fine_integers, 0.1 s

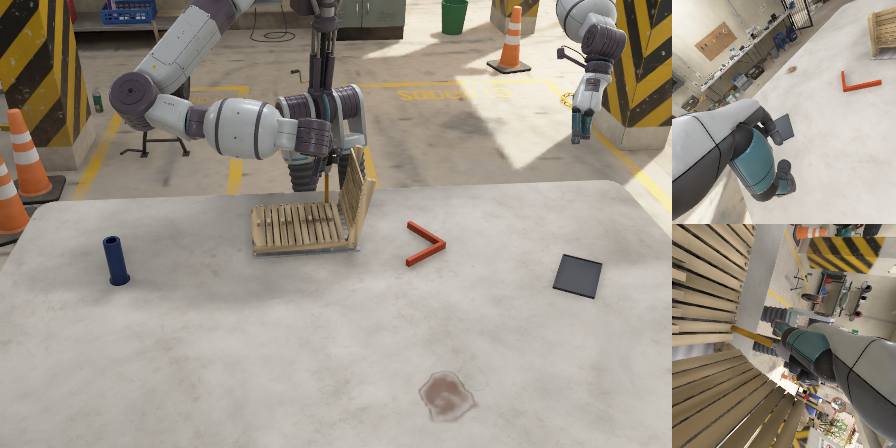R 298 -92 150, -10 87 -48, -94 -24 -23, 0, tips 86 117 98, 31 56 100, 7 49 86. L 603 418 234, 0 0 -100, -71 70 0, 16, tips 24 -33 133, 26 -84 135, 9 -55 93. Base. Camera 1711 -815 966, -75 37 -54, 44 90 0
29844,-9163,14962,-18127,12250,8492,0,8621,11650,9752,3126,5581,9993,661,4868,8645,60311,41796,23421,-12050,28968,11,1596,2400,-3290,13335,2563,-8401,13523,889,-5450,9276,0,0,0

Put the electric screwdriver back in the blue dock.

29816,-9211,14744,-18021,12255,8582,0,8334,11761,9833,3156,5546,9427,745,5106,8090,60330,41772,23416,-12051,28969,17,1569,2390,-3276,13338,2565,-8407,13518,889,-5450,9286,10,3,1
